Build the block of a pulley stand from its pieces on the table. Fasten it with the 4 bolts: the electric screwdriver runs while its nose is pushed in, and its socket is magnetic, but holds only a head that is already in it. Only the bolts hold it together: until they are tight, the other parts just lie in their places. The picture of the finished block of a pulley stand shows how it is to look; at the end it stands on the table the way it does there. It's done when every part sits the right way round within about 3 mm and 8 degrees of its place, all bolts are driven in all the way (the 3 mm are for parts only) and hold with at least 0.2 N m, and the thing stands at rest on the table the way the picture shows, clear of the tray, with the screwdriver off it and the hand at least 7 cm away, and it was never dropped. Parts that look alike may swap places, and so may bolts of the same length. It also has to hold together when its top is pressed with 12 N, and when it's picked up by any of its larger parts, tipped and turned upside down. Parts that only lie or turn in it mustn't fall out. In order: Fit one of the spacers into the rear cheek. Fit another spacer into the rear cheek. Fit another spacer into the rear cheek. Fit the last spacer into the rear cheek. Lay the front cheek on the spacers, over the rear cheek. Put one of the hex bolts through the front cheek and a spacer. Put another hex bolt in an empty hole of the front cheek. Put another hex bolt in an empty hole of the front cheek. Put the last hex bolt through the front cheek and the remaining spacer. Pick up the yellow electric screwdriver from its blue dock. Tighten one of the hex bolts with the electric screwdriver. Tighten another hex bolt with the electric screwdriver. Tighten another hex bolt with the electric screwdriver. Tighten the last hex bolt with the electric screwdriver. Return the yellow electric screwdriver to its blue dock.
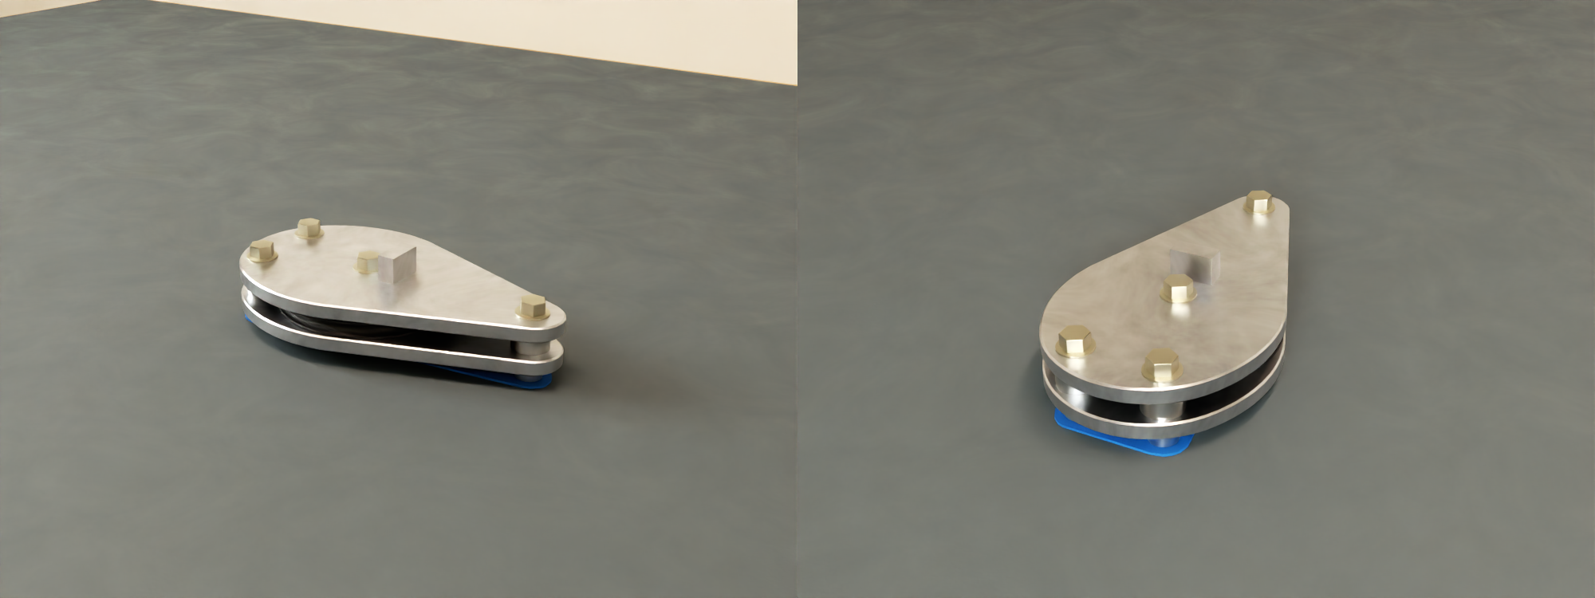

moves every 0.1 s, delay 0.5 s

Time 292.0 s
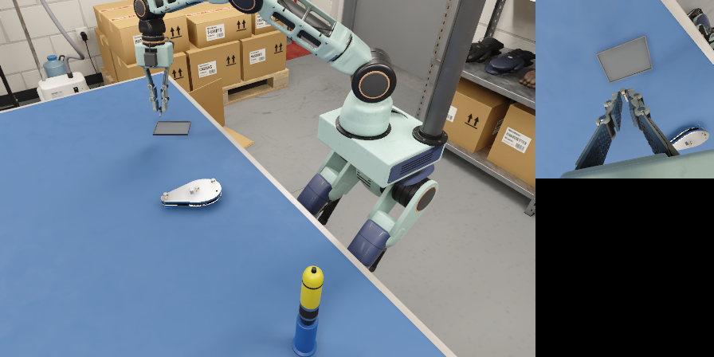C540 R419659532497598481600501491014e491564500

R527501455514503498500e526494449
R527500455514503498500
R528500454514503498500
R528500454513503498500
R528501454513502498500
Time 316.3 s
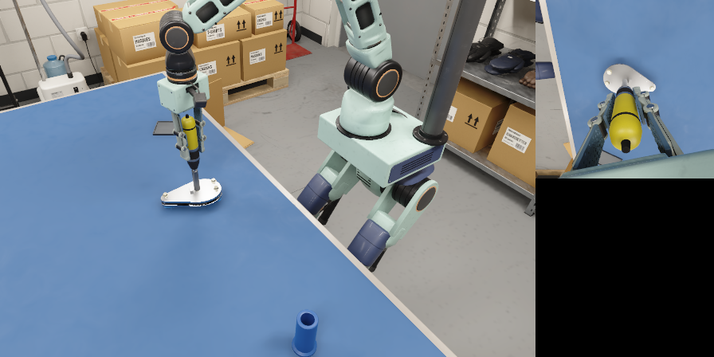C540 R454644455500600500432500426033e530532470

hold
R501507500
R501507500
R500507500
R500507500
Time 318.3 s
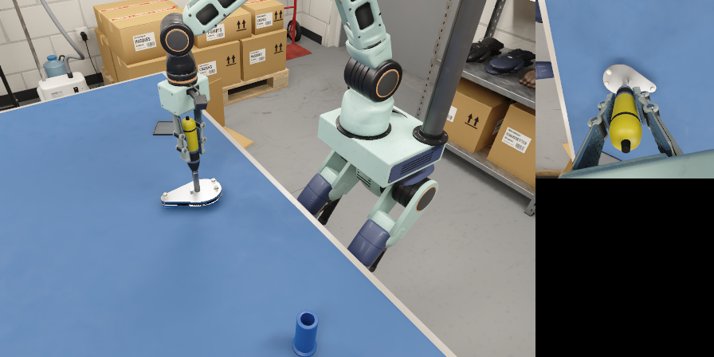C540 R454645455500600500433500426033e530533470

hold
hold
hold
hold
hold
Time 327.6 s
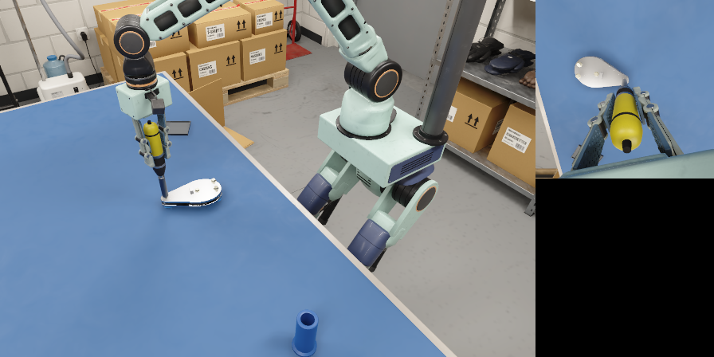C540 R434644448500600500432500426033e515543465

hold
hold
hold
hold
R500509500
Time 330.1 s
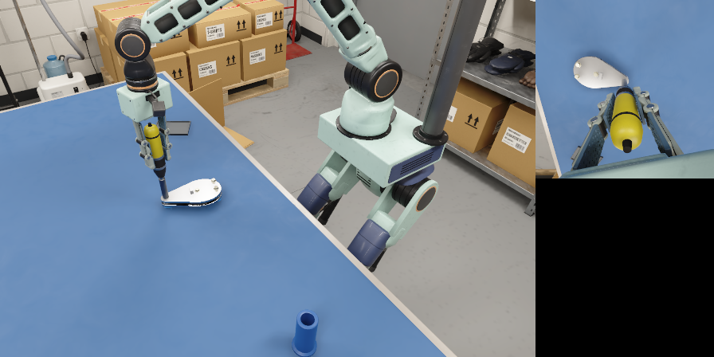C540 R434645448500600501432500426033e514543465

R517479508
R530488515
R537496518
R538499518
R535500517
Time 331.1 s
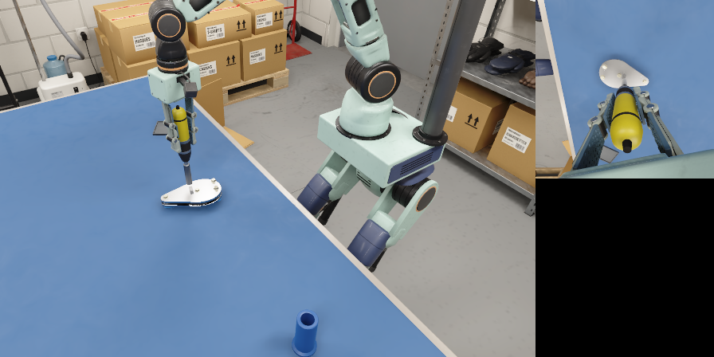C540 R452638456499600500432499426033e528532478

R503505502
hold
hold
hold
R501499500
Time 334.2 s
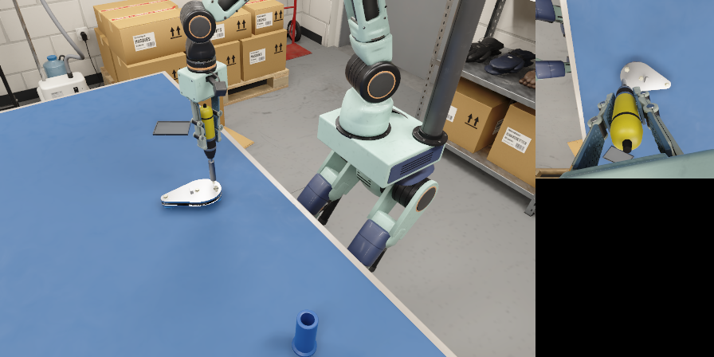C540 R464641462500600501432500426033e538528482

R501499502
R500498503
R499498502500500499500
R498498501
R498499500
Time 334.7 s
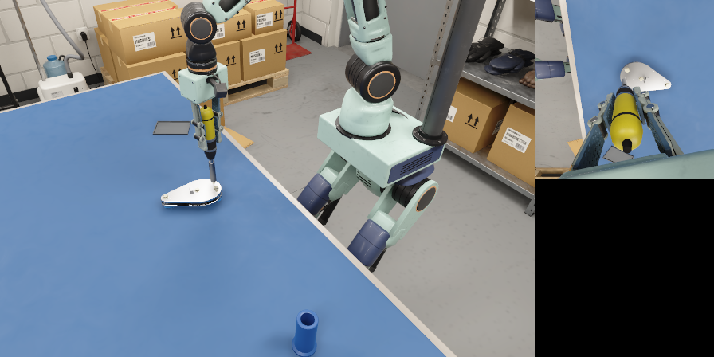C540 R464642462499600501432500426033e538528482

hold
hold
hold
hold
hold
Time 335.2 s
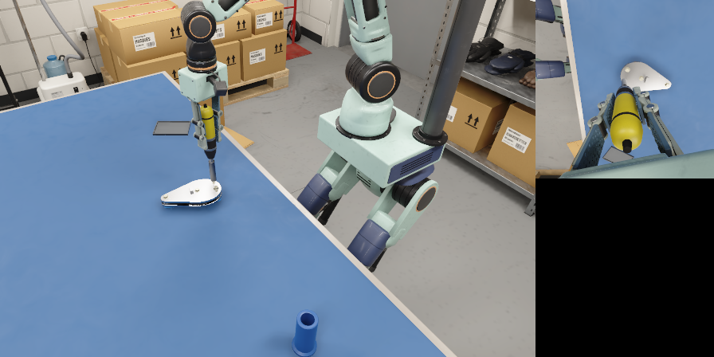C540 R464641463500600500432500426033e538528482

hold
R500501500
R501506499
R502509499
R501508500
R501507500
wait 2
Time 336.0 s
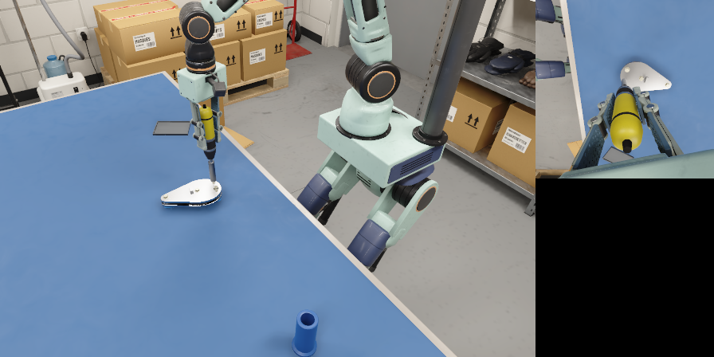C540 R464642463500600500432500426033e537528482

R500507500
hold
hold
R501507500
hold
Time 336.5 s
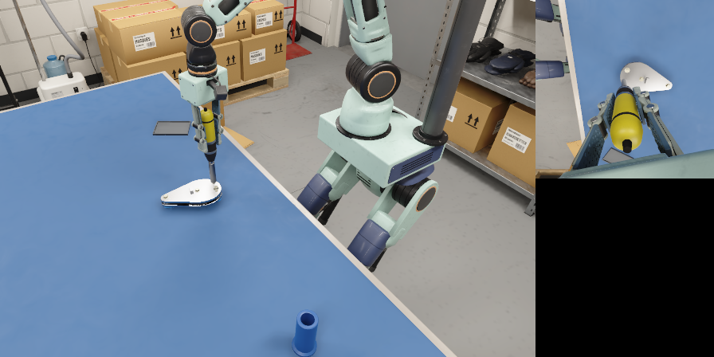C540 R464643462500600500432500426033e537528482

hold
R500507500
hold
R501507500
R501507500
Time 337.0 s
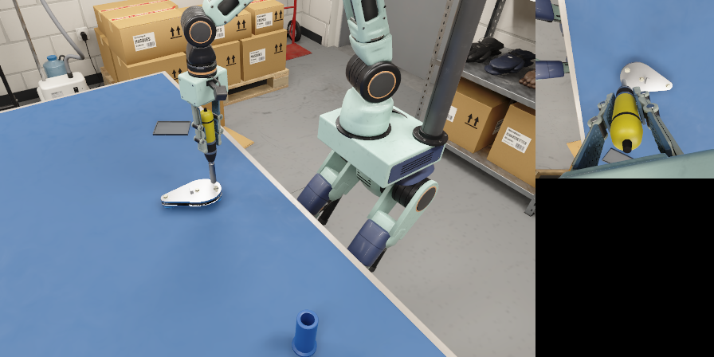C540 R464644463500600500433500426033e537528482

hold
hold
R500507500
hold
R501507500
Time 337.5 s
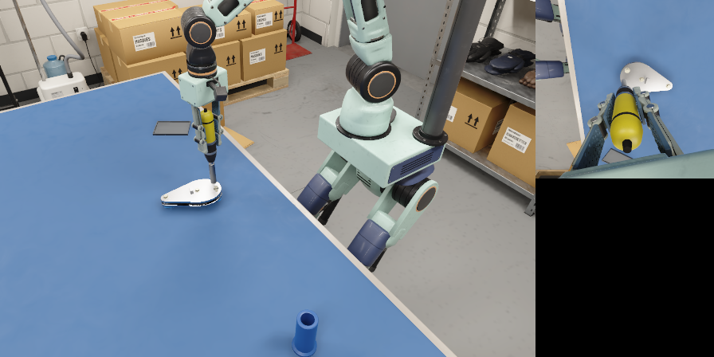C540 R464644463500600500432500426033e537528482

R501507500
hold
R500507500
hold
R501507500
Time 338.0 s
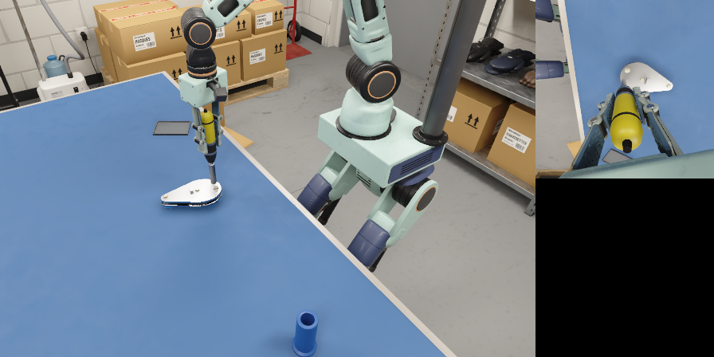C540 R464644463500600500433500426033e536528482

R501507500
hold
R500507500
hold
hold
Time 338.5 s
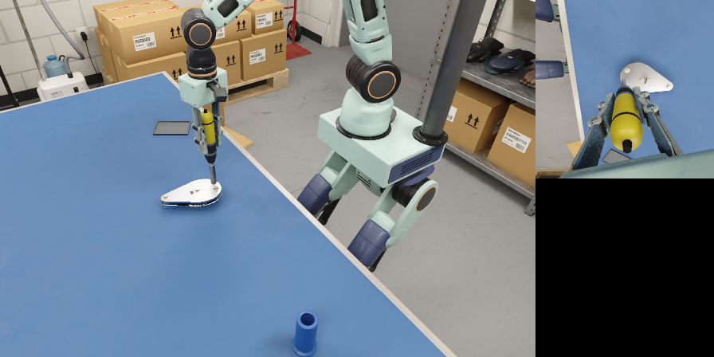C540 R464645463500600500433500426033e536528482

hold
hold
hold
Re496501504
R501505500
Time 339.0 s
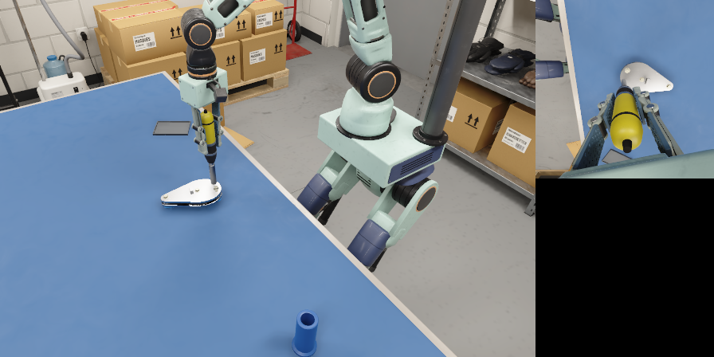C540 R464645463500600500433500426033e536528482

R500499500
R501490499
R502481495
R504478490
R506485483
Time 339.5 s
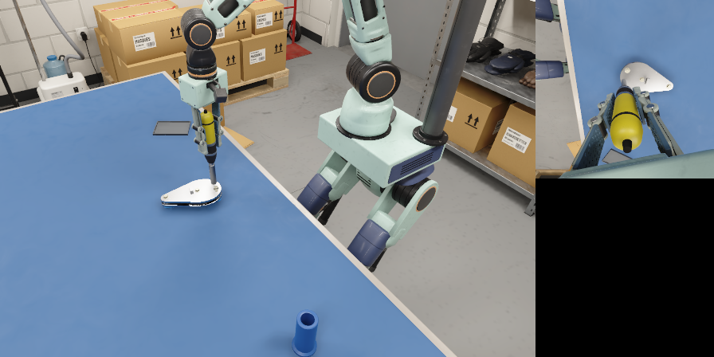C540 R464645462500600501432500426033e536528482

R506497481
R504504486
R503506493
R502504498
hold
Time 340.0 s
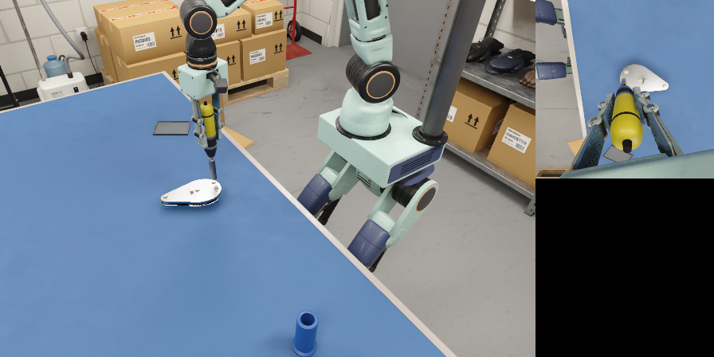C540 R465638460500600501432500426033e539527483

hold
hold
hold
hold
hold
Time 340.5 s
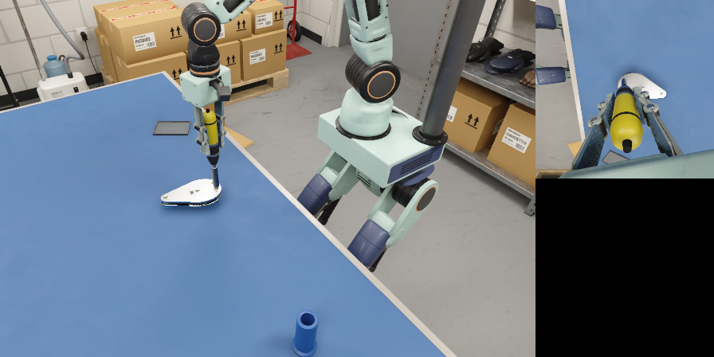C540 R467640454500600501432500426033e539527482

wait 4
R499501500
R499502500
R500502501
R500502501
R500502500
hold
R500501500
R500501501
R500502500
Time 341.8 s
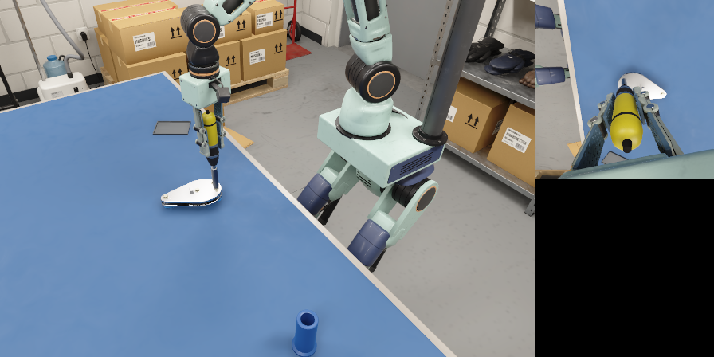C540 R467641454500600501432500426033e539528482

R500502500
R499501499
R500499500
R500500500
hold
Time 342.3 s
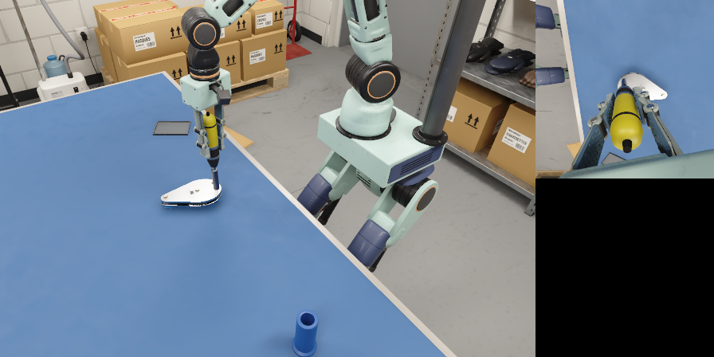C540 R467642455500600500432500426033e538528481

hold
hold
hold
R500501499
R500502500
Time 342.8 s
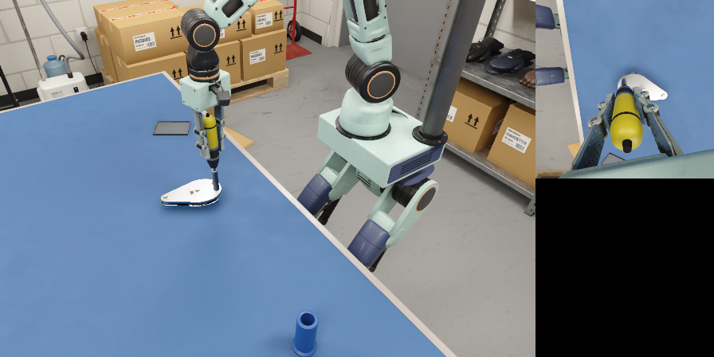C540 R466642454500600500432500426033e538528481

R501502501
R501501502
R501501503
R499501503
R498501502
R498502501
R498502500
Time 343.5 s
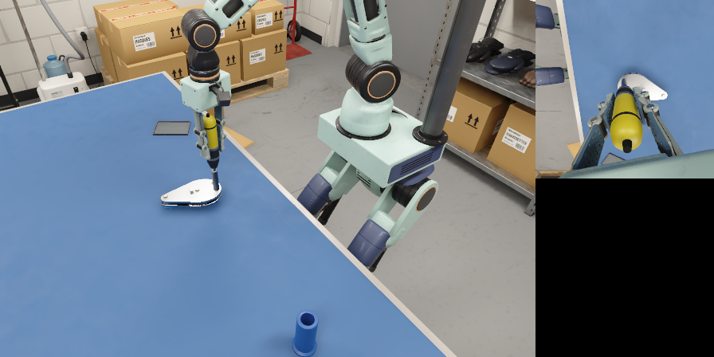C540 R467642454500600500432500426033e538528481

R498501500
hold
hold
hold
hold
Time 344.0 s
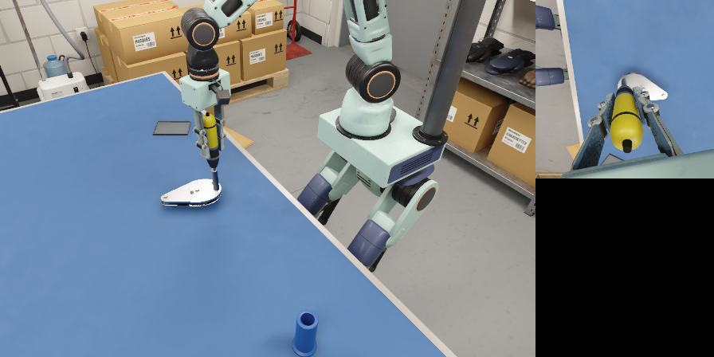C540 R466642455501600499432500426033e537528482

hold
R499503500
R500505500
R500505500
R500504500
R500505500
R500506500
hold
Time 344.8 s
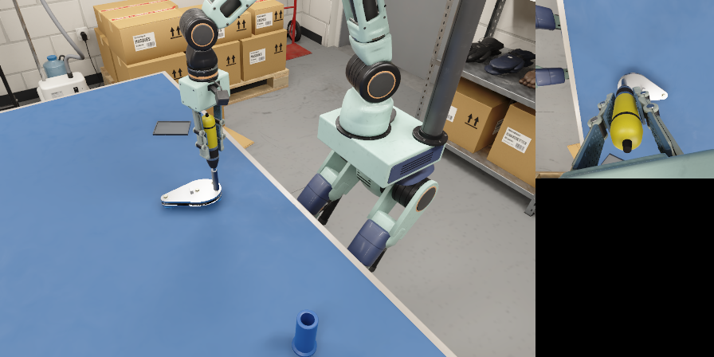C540 R466643455501600500432501426033e537528481

R499506500
hold
R499506501
R500507501
hold
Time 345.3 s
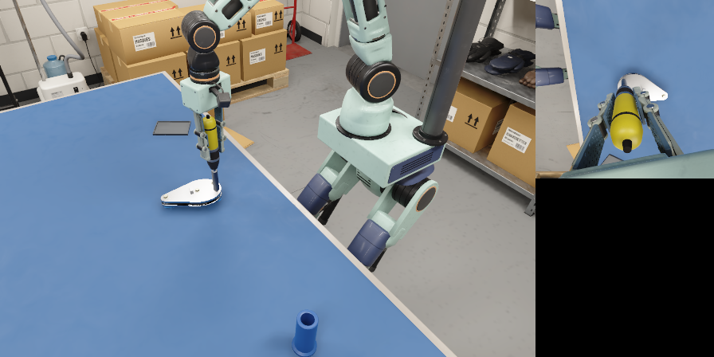C540 R466644454500600500432500426033e537528481

hold
R499506500
R499506500
R499507500
hold
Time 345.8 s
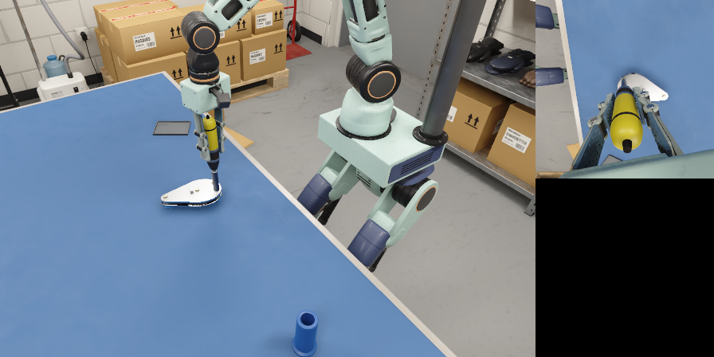C540 R466644454500600500433500426033e536528481

hold
hold
hold
R499507500
hold
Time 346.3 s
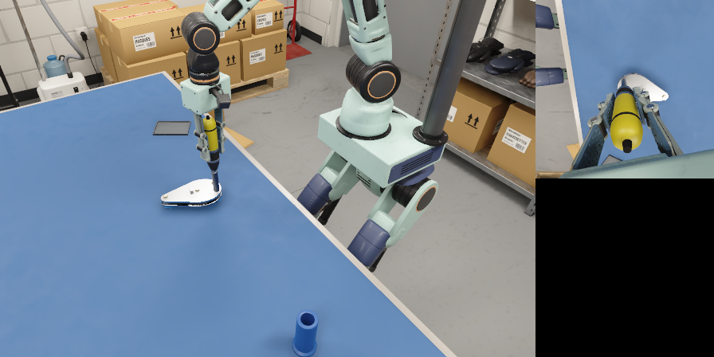C540 R466644454500600500433500426033e536528481

hold
hold
R500507501
hold
hold
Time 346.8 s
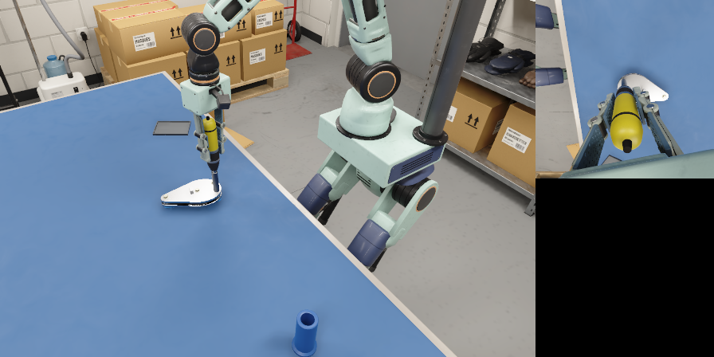C540 R466645454500600500432500426033e536529481

R499507500
hold
hold
hold
hold
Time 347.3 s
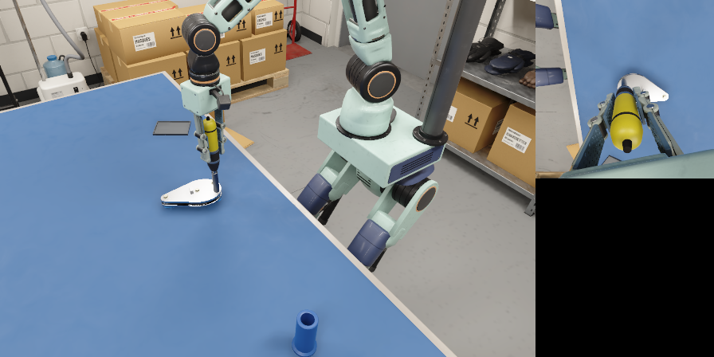C540 R466645454500600500433500426033e536529481

hold
hold
hold
hold
hold
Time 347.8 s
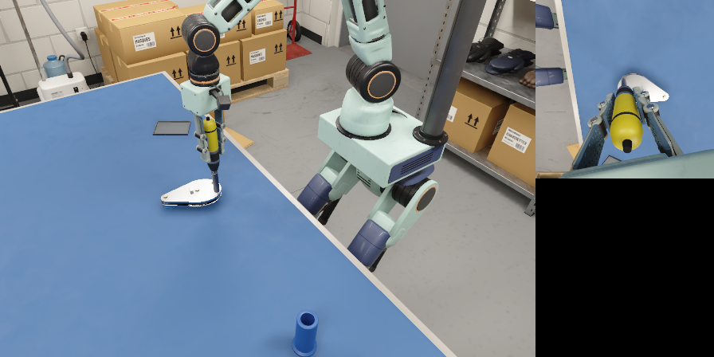C540 R466645454501600500433500426033e536529481

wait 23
R499504500
R500498500
R501488498501503501500
R503478495501509501500
R507471486500515500500
R512473473500520500500
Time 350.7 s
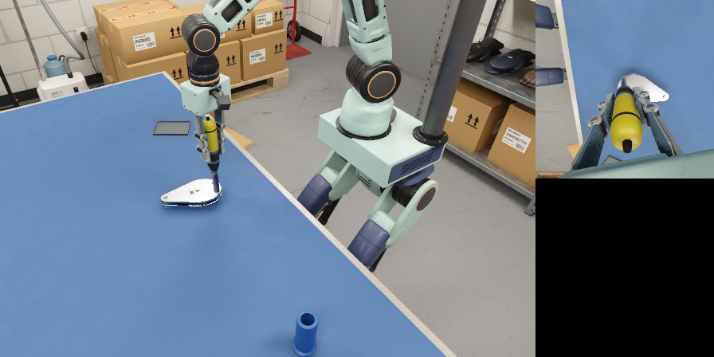C540 R466645454501600500432501426033e536529481

R515481467500521500500
R515490470500517500500
R513494475499514500500
R512495477499513500500
R512495477500513500500
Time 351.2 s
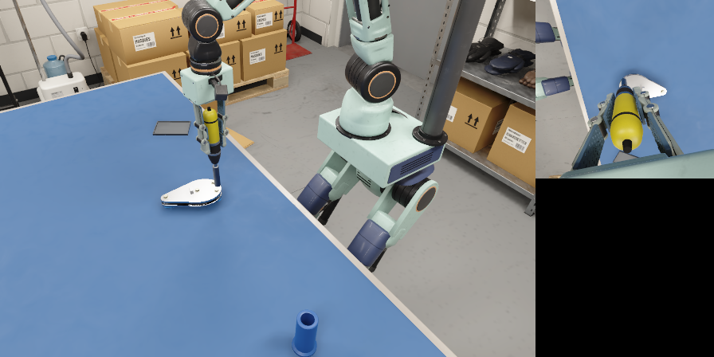C540 R468635450500600501421500439033e541527481

R512495477500514500500
R512495477499513499500
R513494477499513499500
R512494477500513500500
R512495476500513500500
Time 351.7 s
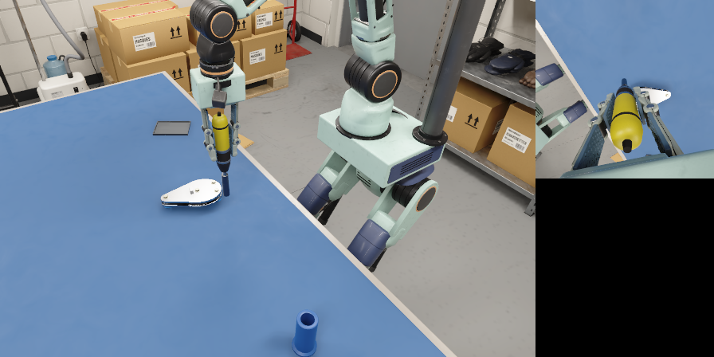C540 R476631435500600501406500465033e544526478

R512495477499513500500
R511495477499513500500
R512495478500513500500
R512495478500513500500
R512495478500513500500
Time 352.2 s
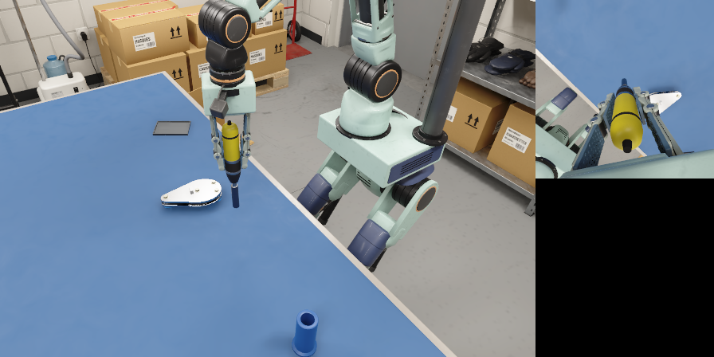C540 R482628422500600501401500489033e545527475

R513495477499513500500
R513495477499513500500
R512495478500513500500
R511494477500513500500
R512494477500513499500
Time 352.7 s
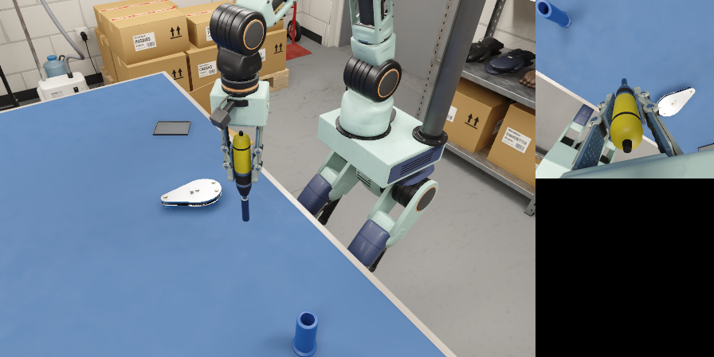C540 R488626410500600500401500514033e544527472

R512494477499513500500
R512495477499513500500
R512494477500513500500
R512495477500513500500
R515495473499516500500
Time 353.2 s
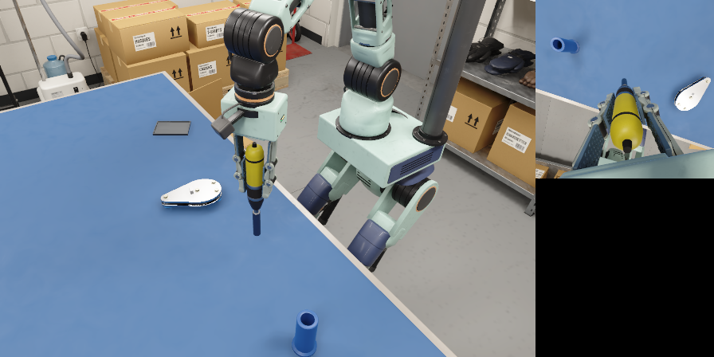C540 R494623397500600500408500538033e544529466

R520493465499521500500
R524492457500525500500
R523494454500525500500
R521497458499524500500
R519499463499522500500
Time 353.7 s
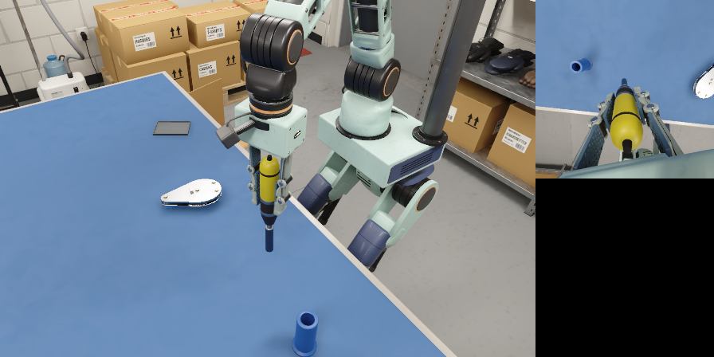C540 R501621385500600500420500560033e543531460

R516503469499518500500
R512509477499512500500
R508512486499508500500
R504512494
R501512499
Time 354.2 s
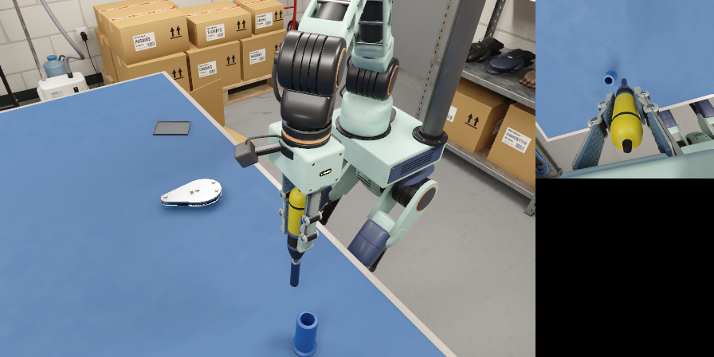C540 R512619362500600500454500589033e543538445

R500512500
R500515500
R499520501
R499524501e494504497
R500525500
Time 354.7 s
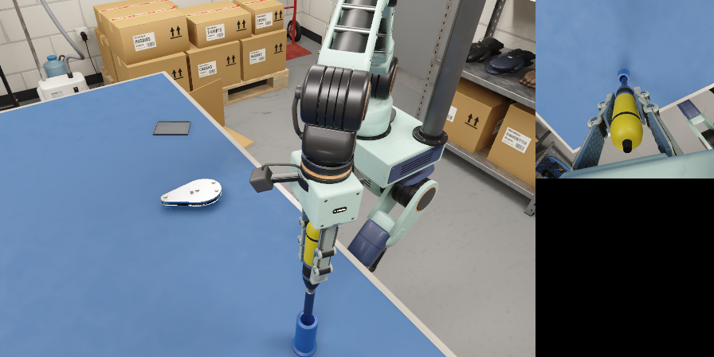C540 R517624353500600500470500595033e544544436

R500524500
R501520499
R500516499
R500512500
R500507501
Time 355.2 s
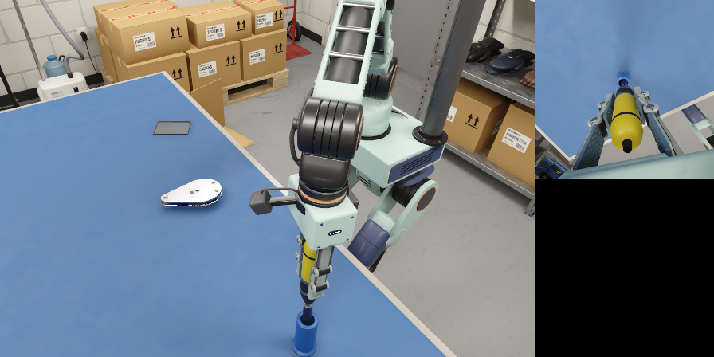C540 R516636353500600500470500595033e542545435

hold
R500499500
hold
hold
hold
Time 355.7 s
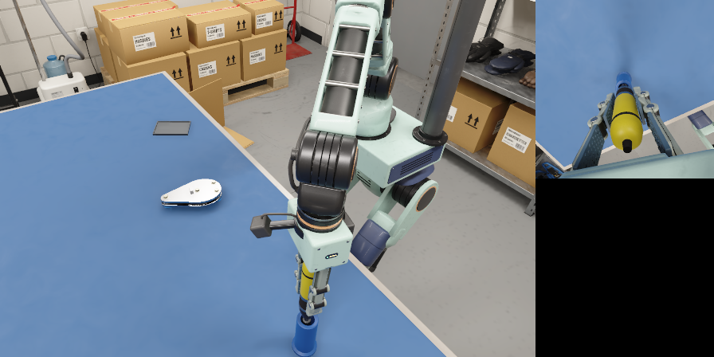C540 R517645352500600500470500595033e541548432

R501500500
R501502499
R501503499
R500503500
R500504501
R500505501
R500504500
R500504500
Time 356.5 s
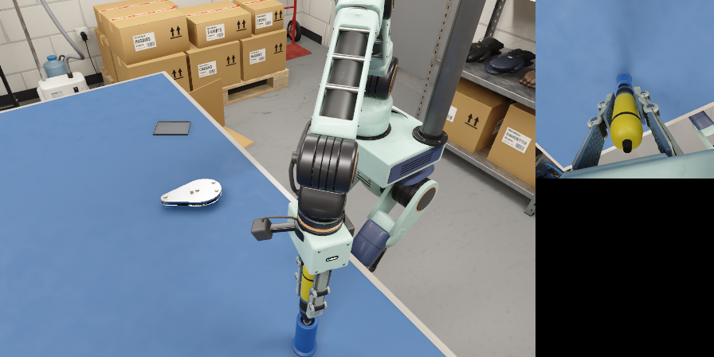C540 R517647352500600499470501595033e541548432

hold
R500501501
hold
hold
hold
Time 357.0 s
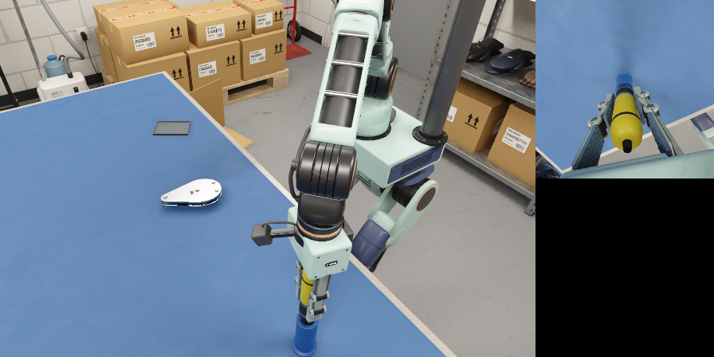C540 R517649352500600499470501595033e541549431

R500501501501500500527
hold
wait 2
R500498500
R500490500
R500481500
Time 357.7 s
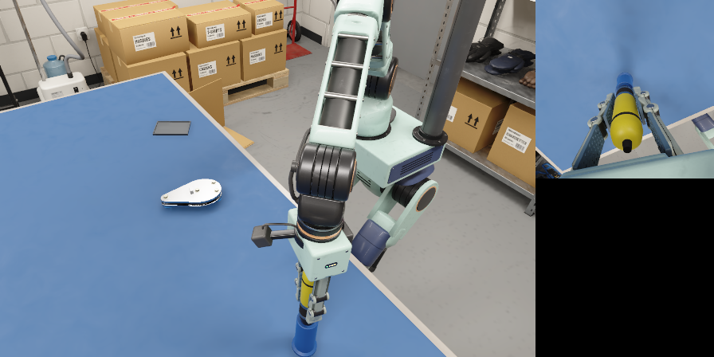C540 R517650352500600499470501595036e540549431

R500471500
R500464500
R501461500
R501462500
R501466500
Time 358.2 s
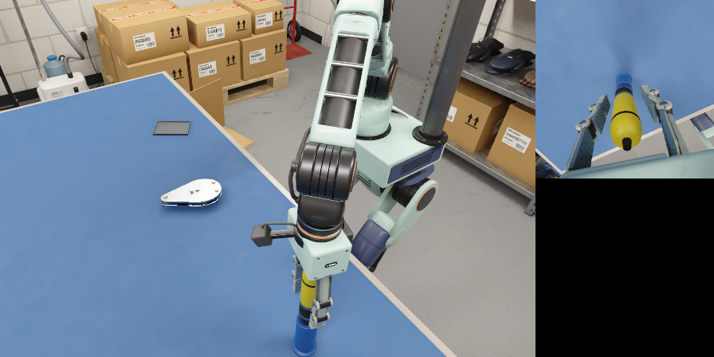C540 R517649352500600500470500595061e541549431

R500473501
R500481500
R499487499
R499494499
hold
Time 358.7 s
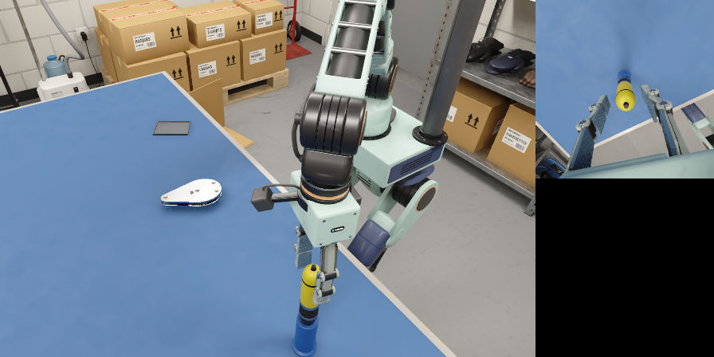C540 R517630352500600499470501595061e543545435

R500500500
hold
hold
hold
hold
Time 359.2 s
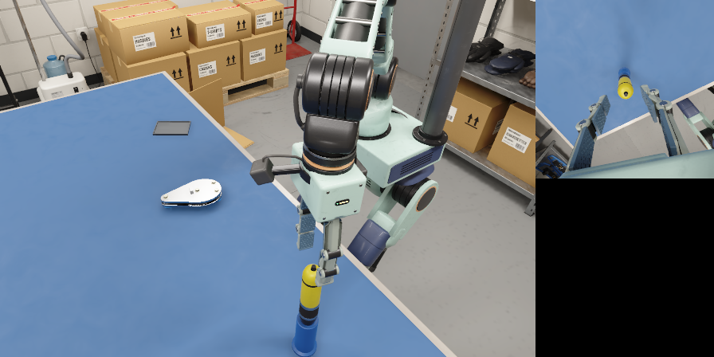C540 R517620352500600500470500595061e543544436

hold
hold
hold
hold
hold
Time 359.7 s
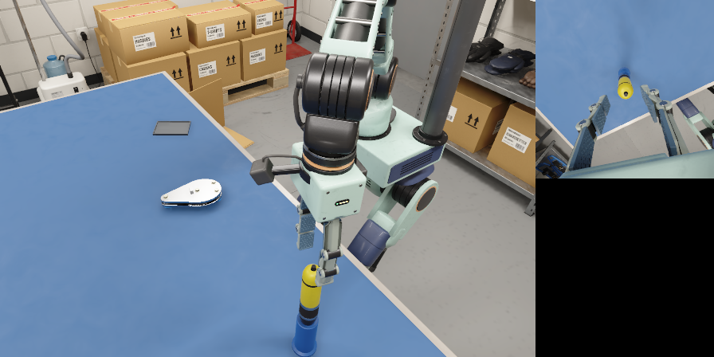C540 R517620352500600500470500595061e543544436

hold
hold
hold
hold
hold
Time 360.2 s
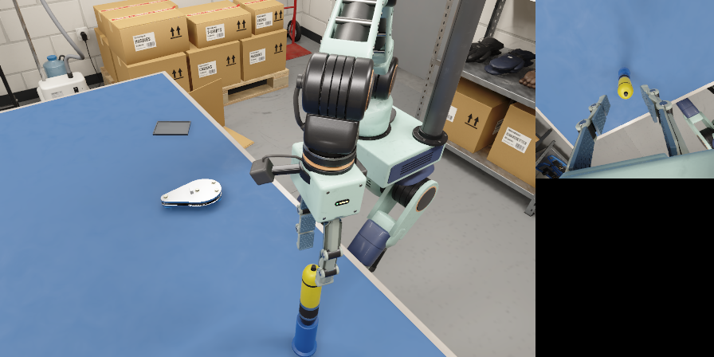C540 R517620352500600500470500595061e543544436

done
